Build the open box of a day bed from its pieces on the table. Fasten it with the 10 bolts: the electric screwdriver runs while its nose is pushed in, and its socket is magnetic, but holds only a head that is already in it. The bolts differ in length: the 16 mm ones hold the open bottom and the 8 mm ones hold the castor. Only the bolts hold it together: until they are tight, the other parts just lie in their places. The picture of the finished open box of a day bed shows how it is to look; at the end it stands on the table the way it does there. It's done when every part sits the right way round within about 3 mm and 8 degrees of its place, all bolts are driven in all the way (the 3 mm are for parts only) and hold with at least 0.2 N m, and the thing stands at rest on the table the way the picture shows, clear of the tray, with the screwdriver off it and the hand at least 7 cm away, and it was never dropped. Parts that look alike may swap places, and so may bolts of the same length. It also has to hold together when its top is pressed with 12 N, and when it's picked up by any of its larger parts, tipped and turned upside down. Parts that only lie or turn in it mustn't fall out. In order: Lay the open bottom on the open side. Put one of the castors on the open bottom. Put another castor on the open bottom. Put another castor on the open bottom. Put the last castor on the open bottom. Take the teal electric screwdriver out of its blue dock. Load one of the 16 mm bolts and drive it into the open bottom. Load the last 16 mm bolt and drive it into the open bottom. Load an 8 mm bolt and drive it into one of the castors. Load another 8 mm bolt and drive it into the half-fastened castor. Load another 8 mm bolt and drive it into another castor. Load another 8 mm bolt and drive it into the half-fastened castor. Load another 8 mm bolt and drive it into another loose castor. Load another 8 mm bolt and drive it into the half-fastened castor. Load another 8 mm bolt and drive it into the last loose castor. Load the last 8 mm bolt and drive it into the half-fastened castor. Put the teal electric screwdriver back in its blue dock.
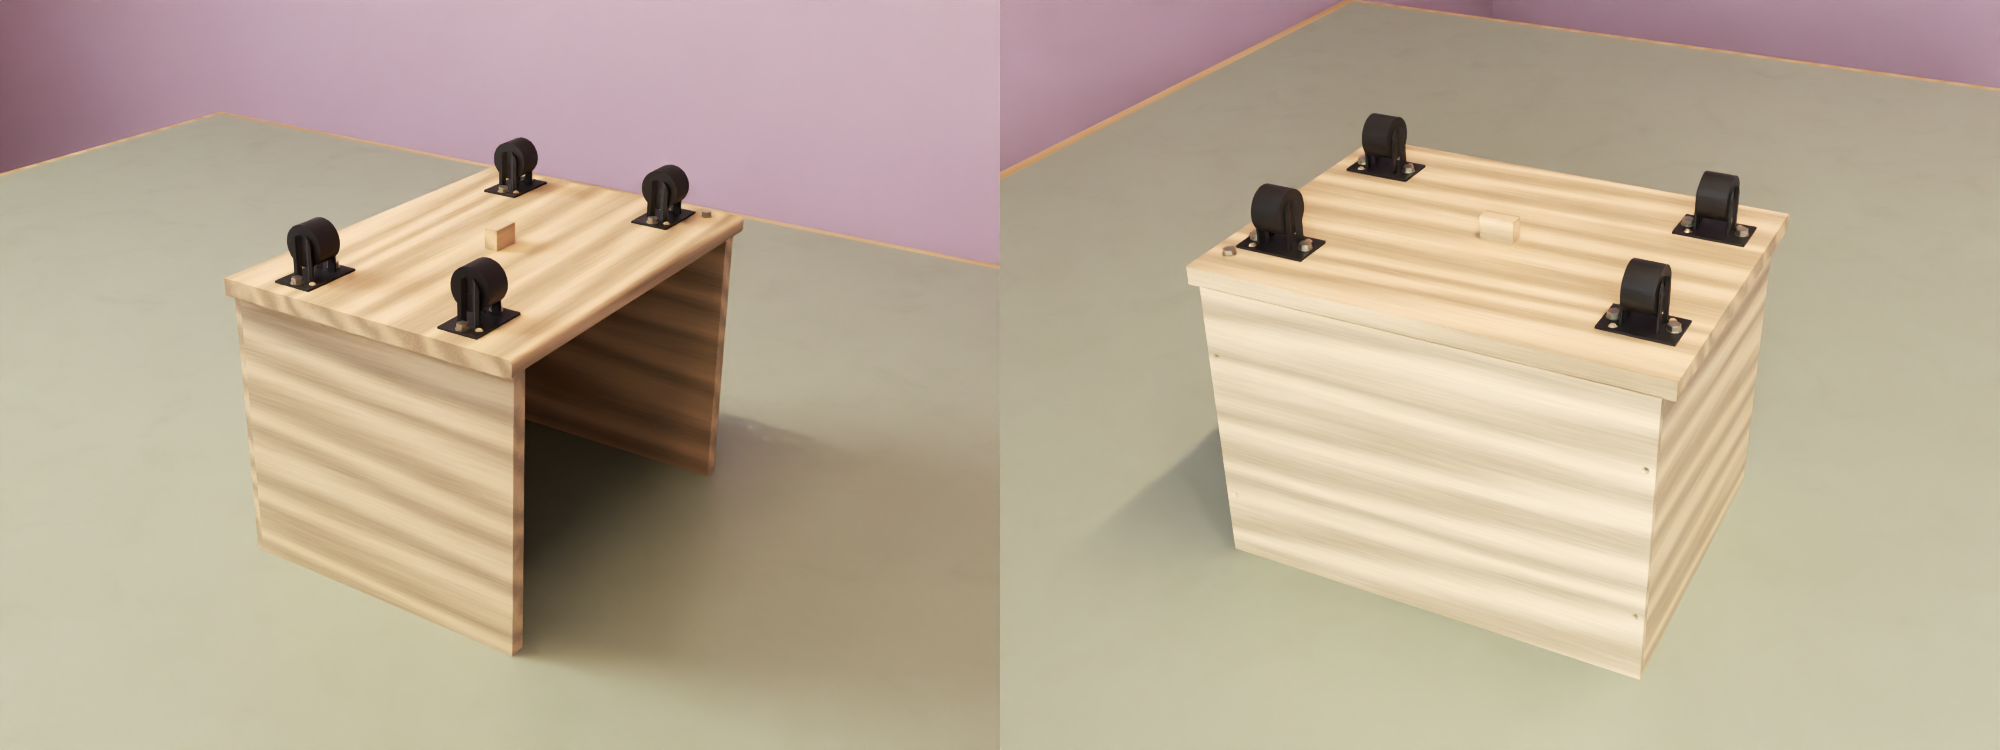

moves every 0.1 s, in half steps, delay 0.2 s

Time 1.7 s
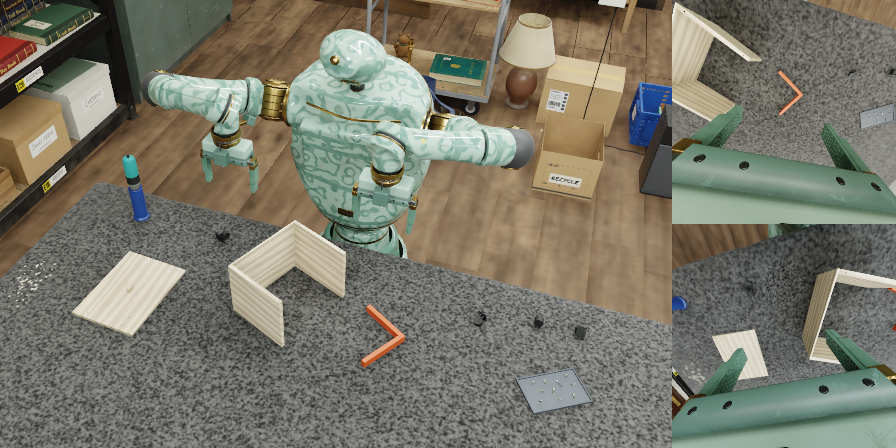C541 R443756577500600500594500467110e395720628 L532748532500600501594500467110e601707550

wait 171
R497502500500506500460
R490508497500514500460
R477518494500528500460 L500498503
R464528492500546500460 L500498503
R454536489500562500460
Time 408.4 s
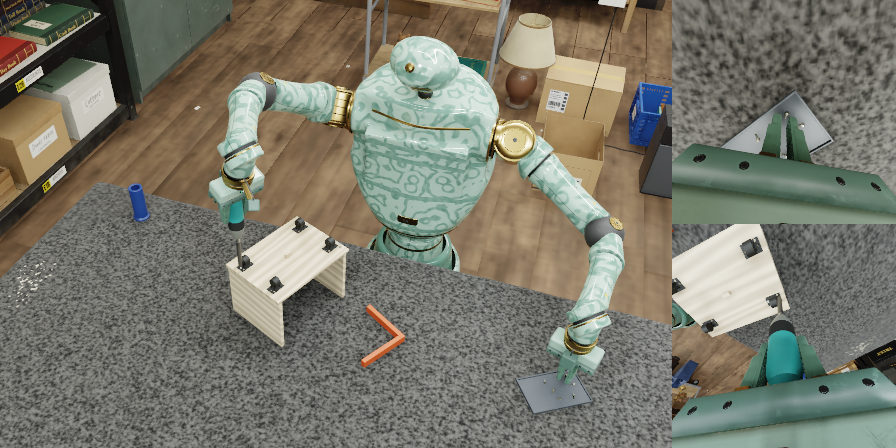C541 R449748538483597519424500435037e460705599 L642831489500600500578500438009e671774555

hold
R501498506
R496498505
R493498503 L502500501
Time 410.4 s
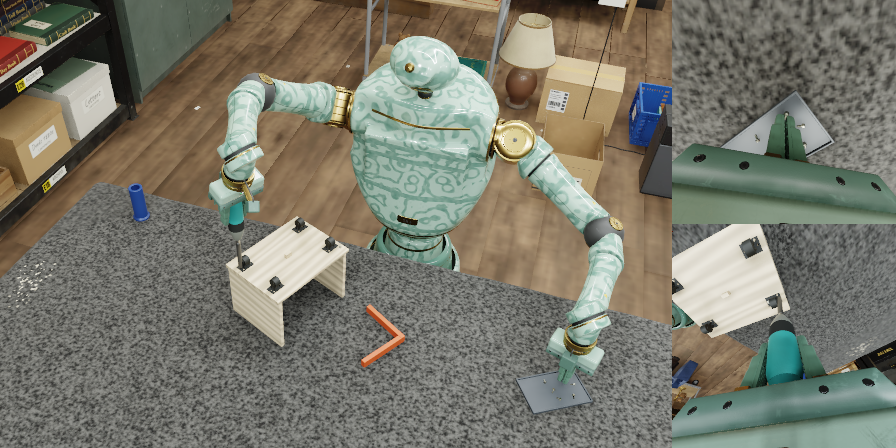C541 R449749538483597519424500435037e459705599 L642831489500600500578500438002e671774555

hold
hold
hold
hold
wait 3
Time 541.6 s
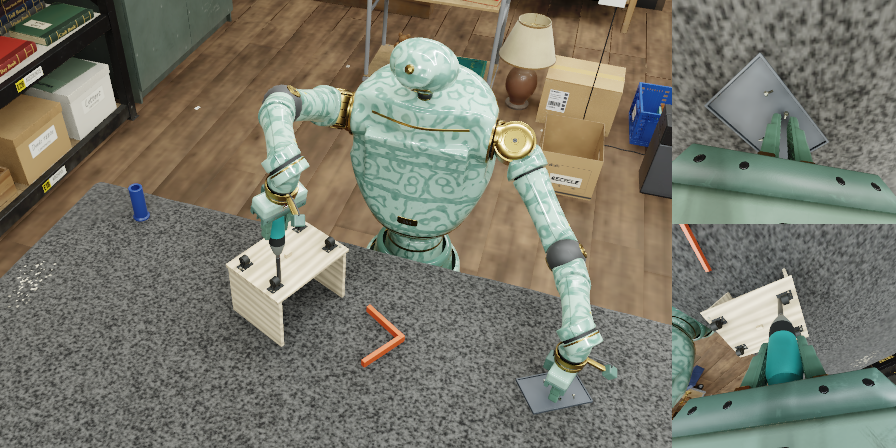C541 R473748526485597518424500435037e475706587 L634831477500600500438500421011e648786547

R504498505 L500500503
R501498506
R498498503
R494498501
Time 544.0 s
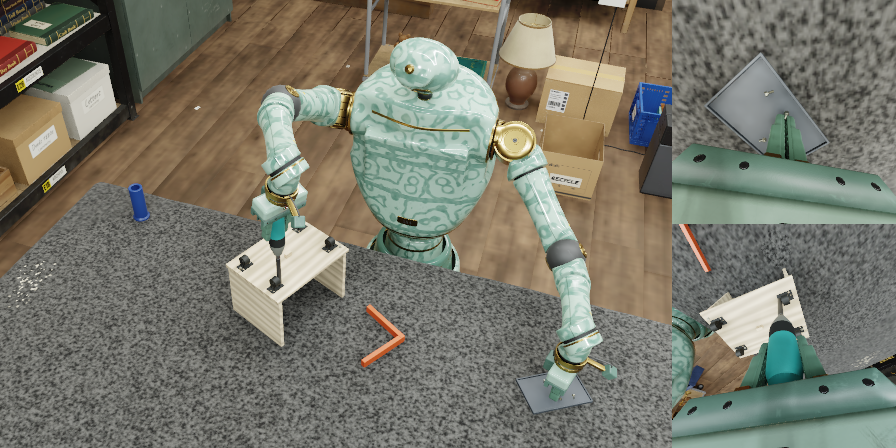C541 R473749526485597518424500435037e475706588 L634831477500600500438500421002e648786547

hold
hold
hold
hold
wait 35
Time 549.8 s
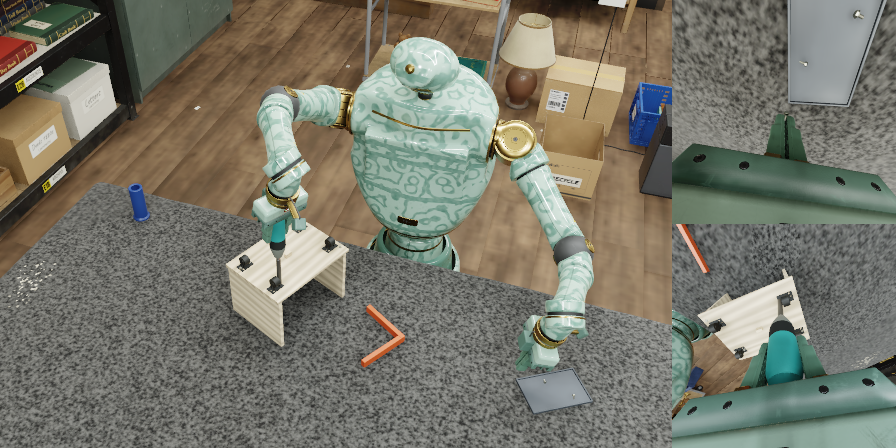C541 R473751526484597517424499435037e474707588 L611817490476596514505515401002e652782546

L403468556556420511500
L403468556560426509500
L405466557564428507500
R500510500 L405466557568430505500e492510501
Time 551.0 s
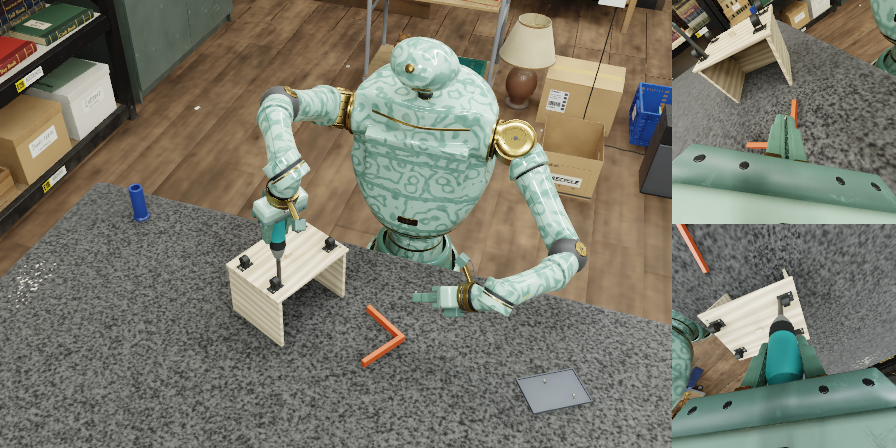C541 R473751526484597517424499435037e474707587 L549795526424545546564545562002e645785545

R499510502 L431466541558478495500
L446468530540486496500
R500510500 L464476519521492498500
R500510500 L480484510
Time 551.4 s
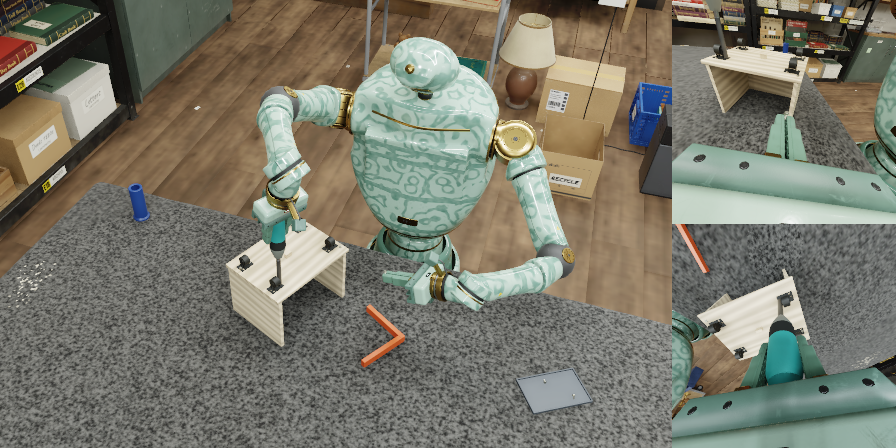C541 R473752526484597517424499435037e473707588 L533788535417527548551506586002e640788545

L492492504
hold
hold
R500512500
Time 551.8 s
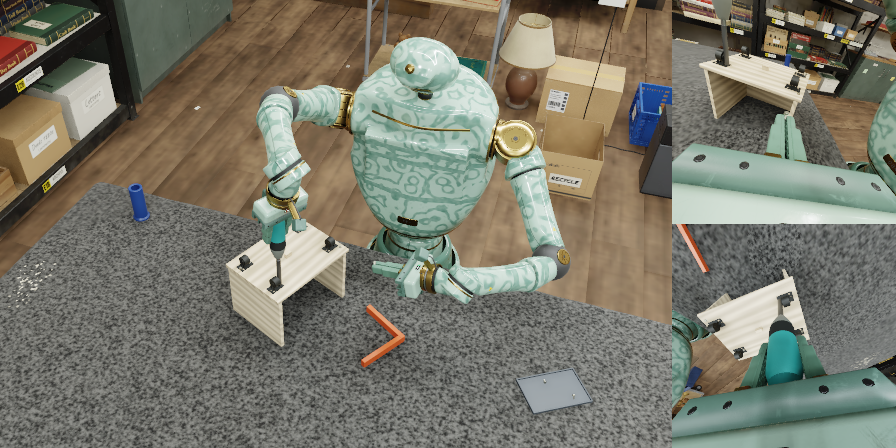C541 R473752526484597517424499435037e473707588 L529785537416525548549500587002e638787544

hold
hold
hold
hold
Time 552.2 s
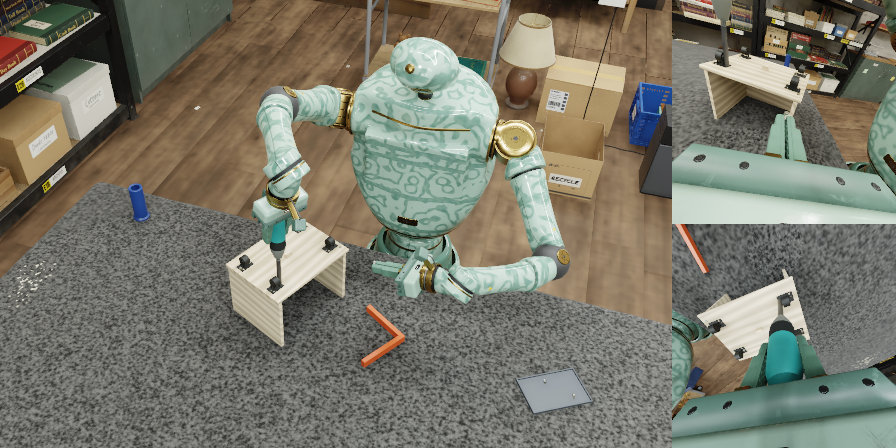C541 R473752526484597517424499435037e473707588 L529785537416525548549500587002e638787544

hold
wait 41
R500504500
R500464503
R504424505
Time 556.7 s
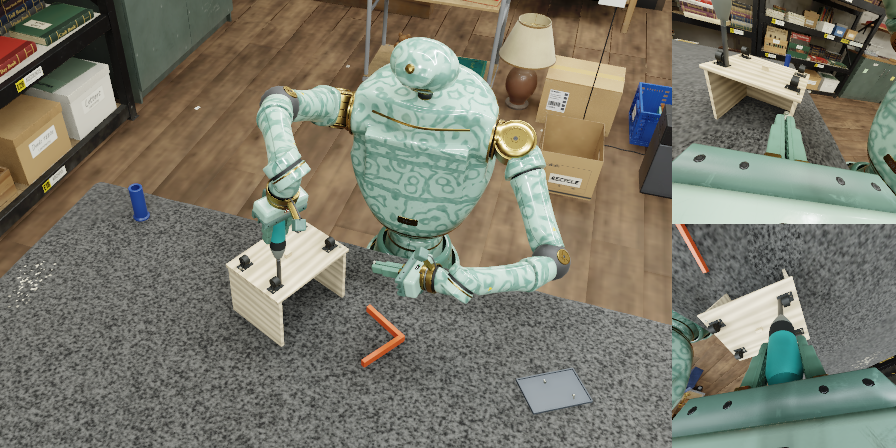C541 R473751526484597517424499435037e474707588 L529785537416525548549500587002e638787544

R510428507500498500500
R514458508499496502500
R526480509500490500500
R545484510500484500500
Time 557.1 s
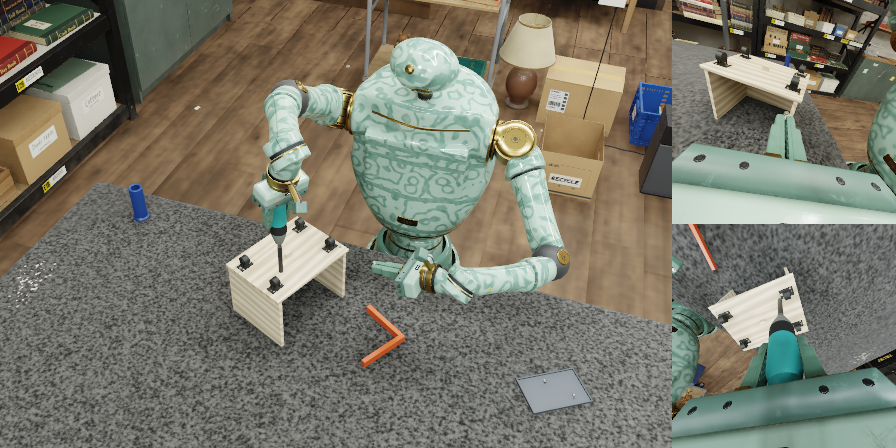C541 R475740527484597517425500434037e480702588 L529785537416525548549500587002e638787544

R569484517500476500500
R586488520500468500500e502484511
R594492521500464500500
R595498519501464498500
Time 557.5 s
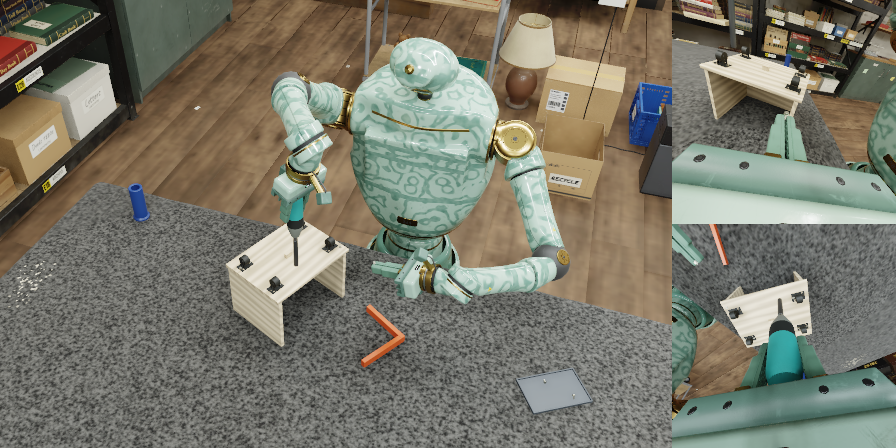C541 R488737530481597514437499422037e480698591 L529785537416525548549500587002e638787544

R598498518501464498500
R599498520500462500500
R595500522500464500500
R591500521501466498500
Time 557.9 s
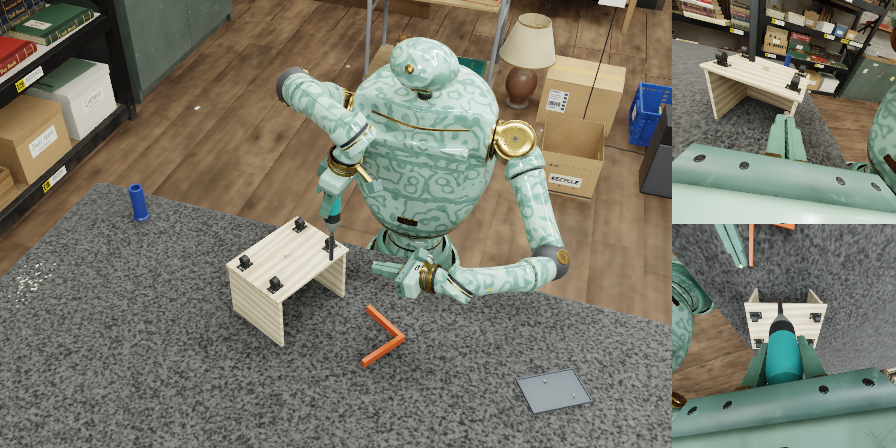C541 R508737533478597509461499408037e485695591 L529785537416525548549500587002e638787544

R578502519501472498500
R561504514498478499500
R537506510498486499500
R520506507
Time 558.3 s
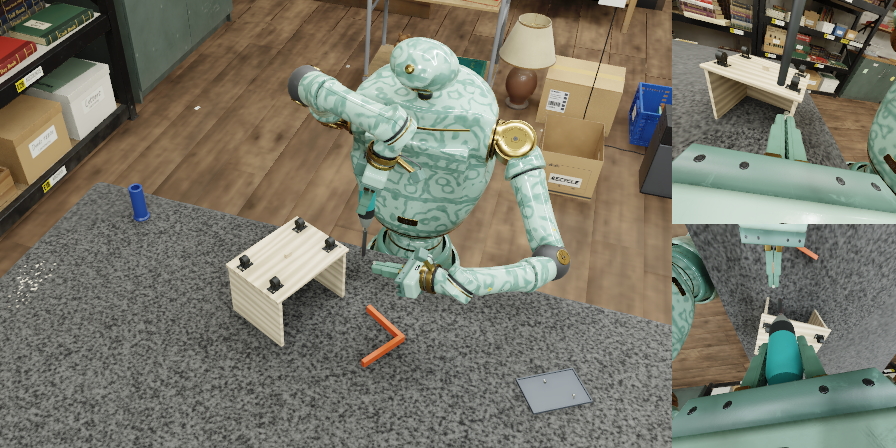C541 R524738537476597504481499402037e491694590 L529785537416524548549500587002e638787544

R508506503
R503504502
R502500501
hold
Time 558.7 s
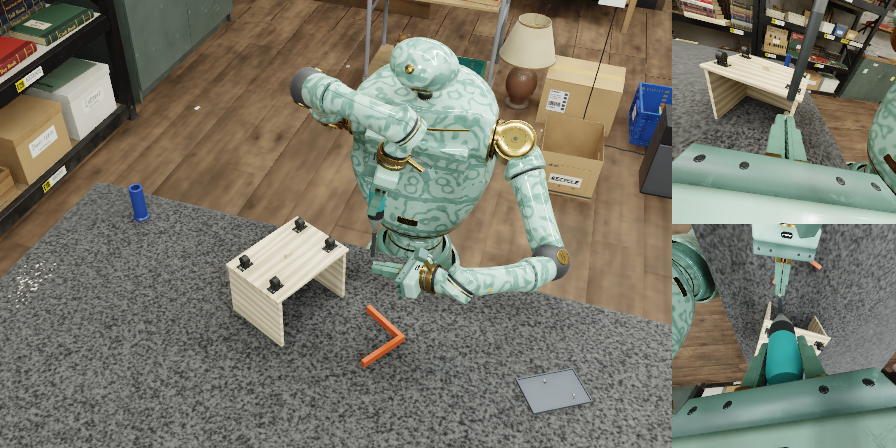C541 R527740538477597503484499401037e491695589 L529785537416525548549500587002e638787544

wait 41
R502500501
R506506499
R506510499
R506510499
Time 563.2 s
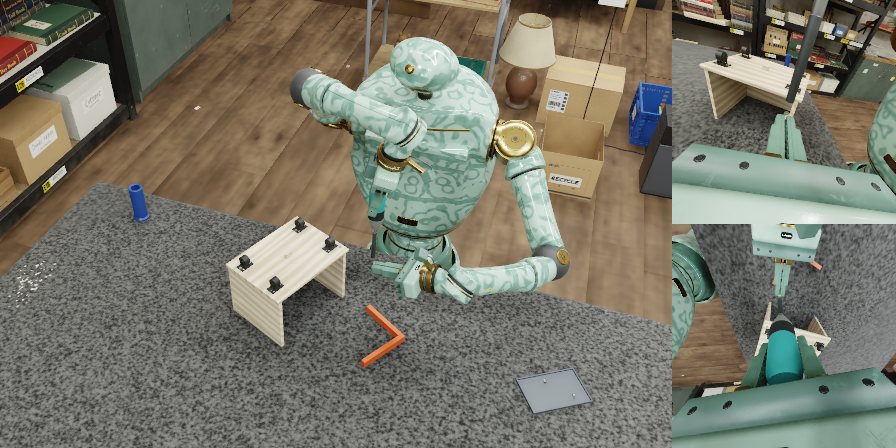C541 R527741537477597503483499401037e491696588 L529785537416525548549500587002e638787544

R502510501
R502508501
R500504500
R500500500
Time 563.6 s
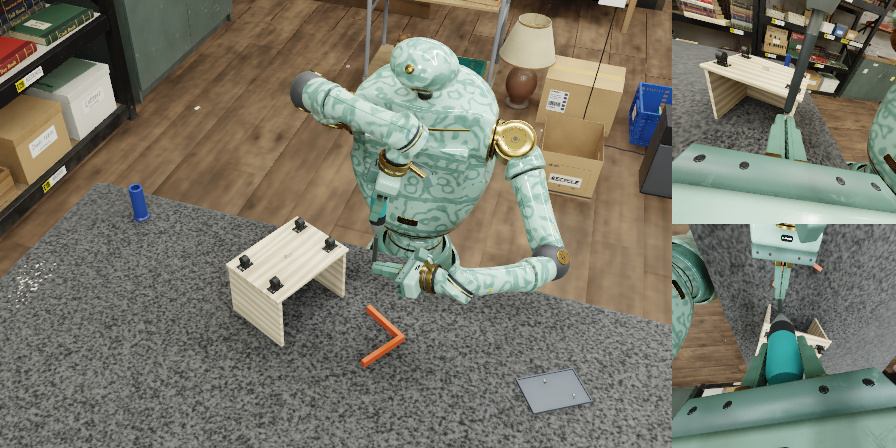C541 R528743537477597503484499401037e491697587 L529785537416525548549500587002e638787544

R502498501
R504498505
R501498506
R496498505
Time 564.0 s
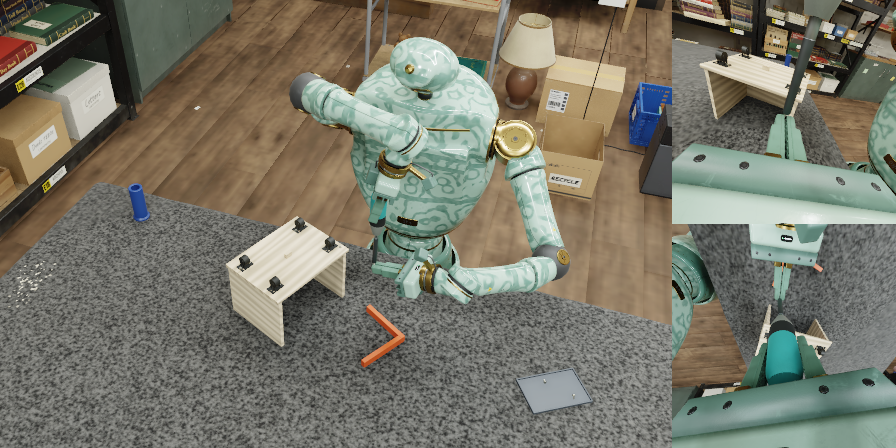C541 R528744537476597503483499401037e491697587 L529786537416525548549500587002e638787544

R497498500
R501498496
R504498501
R505498506
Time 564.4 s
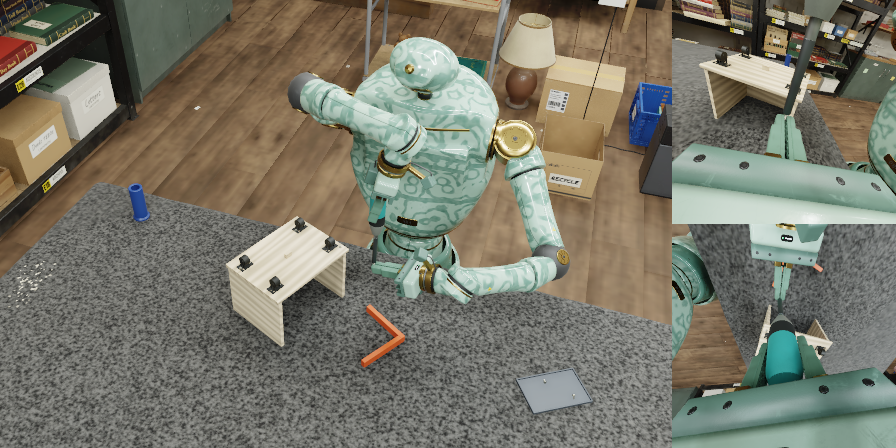C541 R528744537477597504484500401037e491697587 L529786537416525548549500587002e638787544

R501498508500516500500
R499498504501534498500
R500500503501550498500
R504500505501558498500 L500496500502500501500
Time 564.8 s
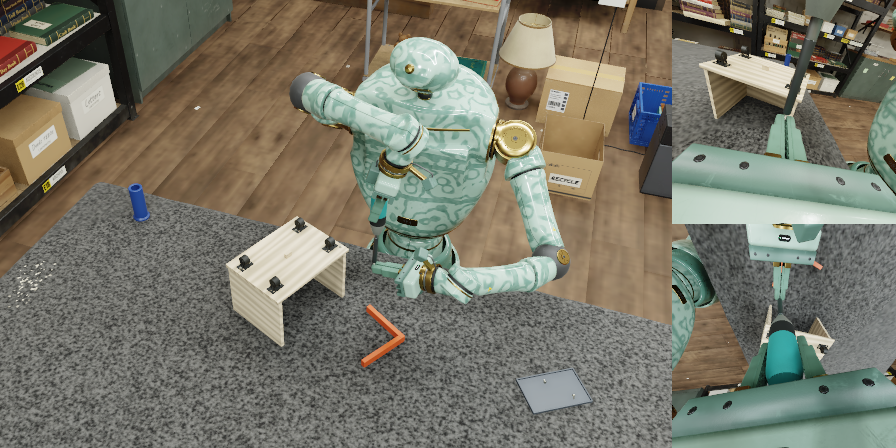C541 R528744537477597506472499404037e491697587 L529786537416525548549500587002e638787544

R504498508500564500500
R504498508500568500500
R505500506501572498500
R506502505501574498500
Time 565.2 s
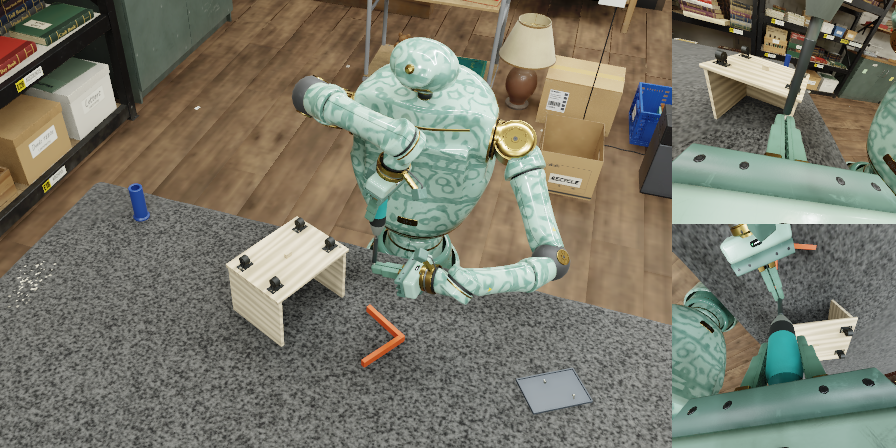C541 R529744538482597515432499426037e493699585 L529785537416524548549500587001e638787544

R506500505501572498500
R506500505501570498500
R505500504501564498500e478524489
R505502504501558498500
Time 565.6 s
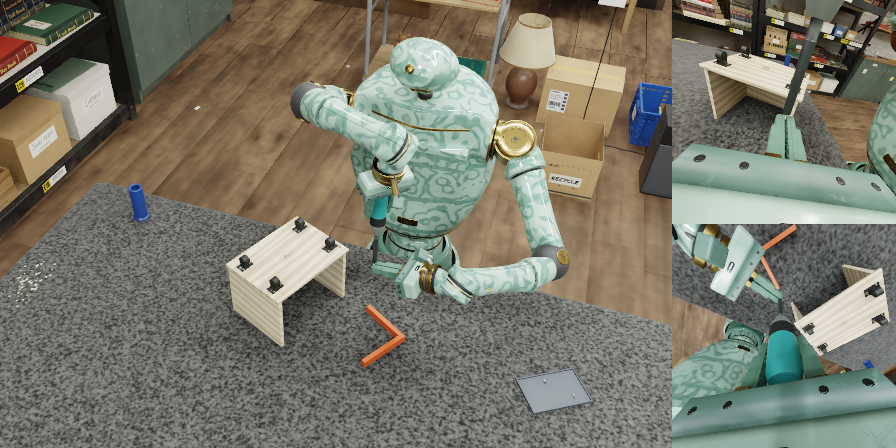C541 R530744539492597522404499470037e491702584 L529785537416524548549500587002e638787544

R503502502501550498500
R503500502501540498500
R503500502501528498500
R503500502501518498500
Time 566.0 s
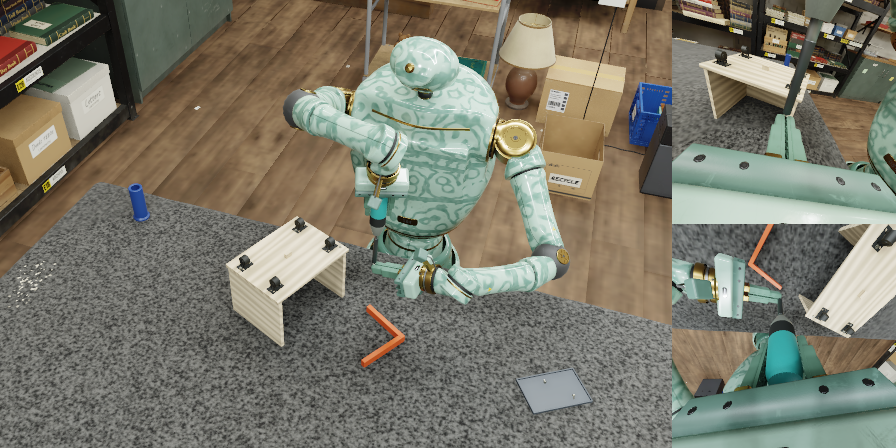C541 R530744539501597523400500507037e487706582 L529786537416524548549500587001e638787544

R503500502501510498500
hold
hold
hold
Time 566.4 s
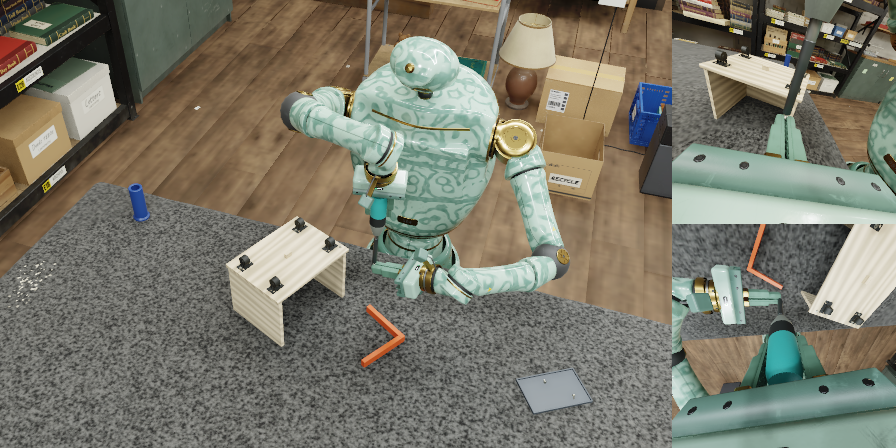C541 R531744538503597523401499516037e486707582 L529785537416524548549500587002e638787544

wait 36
R500496503
R499492502501496498500
R498490503500464500500
R495494504500424500500 L502500501
R494496501500400500500
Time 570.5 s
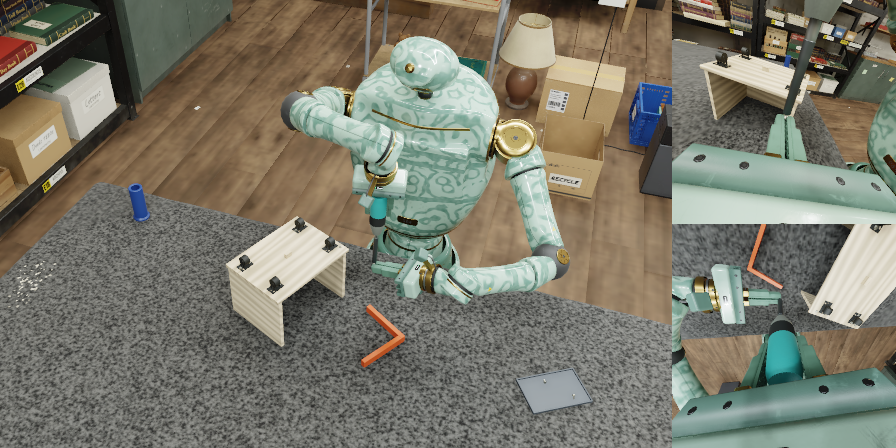C541 R530743539501597524400500506037e487705583 L529785537416524548549500587002e638787544

R494496498500394500500
R492494497497392500500
R492494497497392500500
R494496495500392500500
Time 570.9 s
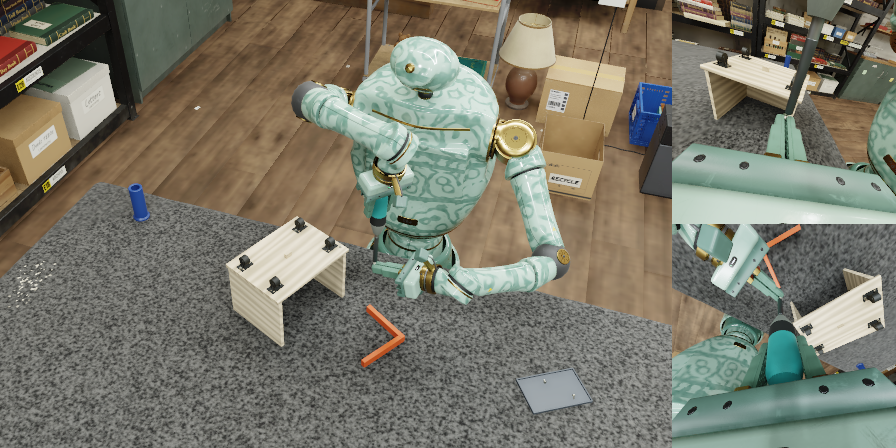C541 R529743538487597520417500444037e492701584 L529785536416524548549500587002e638787545

R496496495500396500500
R498498496500428500500
R500498500500470500500
hold
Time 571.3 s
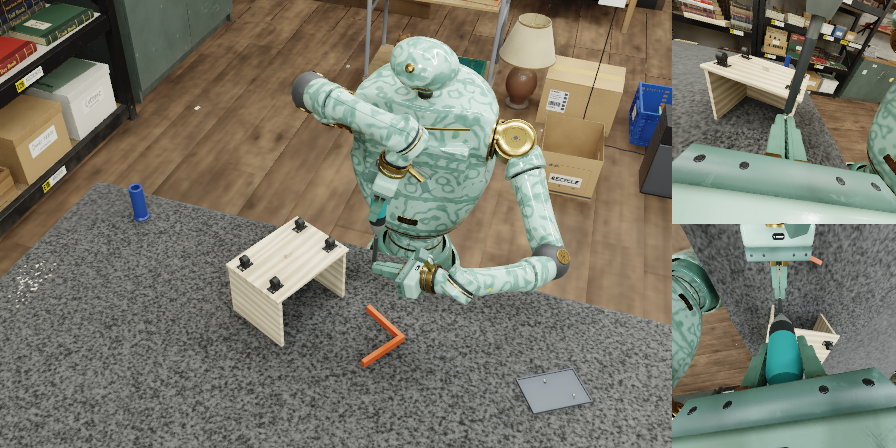C541 R528743537476597504481500402037e492696587 L529785537416524548549500587002e638787545

R501498498
R502498501
R504498505
R501498506
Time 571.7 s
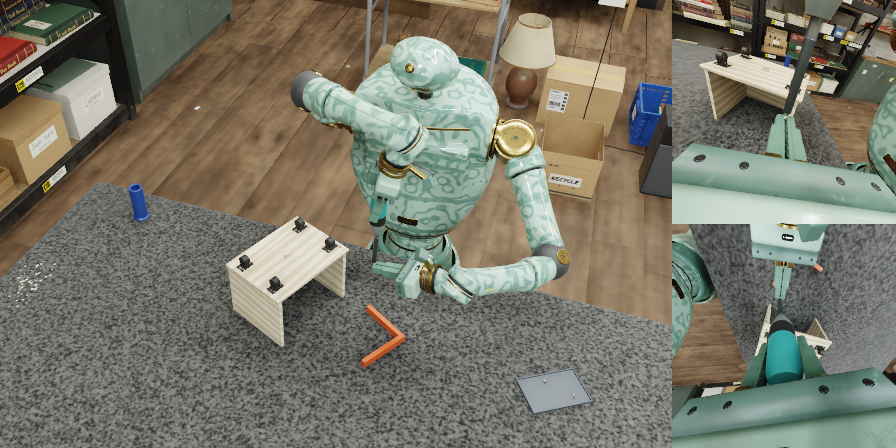C541 R528744537476597504484500401037e492696587 L529785537416524548549500587002e638787545

R496498505
R497498500
R502498497
R506498499
